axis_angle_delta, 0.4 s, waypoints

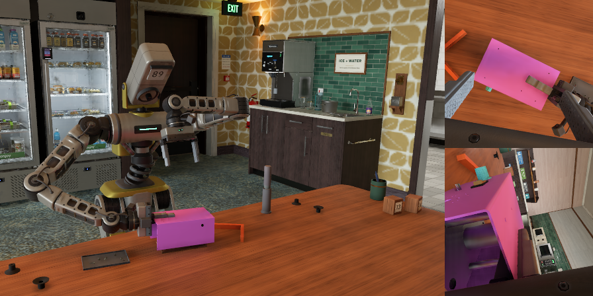R 404 -34 874, 25 97 0, -1 1 100, 1. L 397 14 1073, 34 2 -94, 5 -100 0, 108. Base. Camera 1692 -629 1411, -83 52 -20, 53 85 2

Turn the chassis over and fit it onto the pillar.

right position: 0.1 -0.2 -1.2; rotation: 0.85 0.48 0.23 0.7; gripper: 0.0
left position: -0.1 0.0 0.1; rotation: -0.25 0.51 0.82 0.9
base: -0.1 0.0 0.0
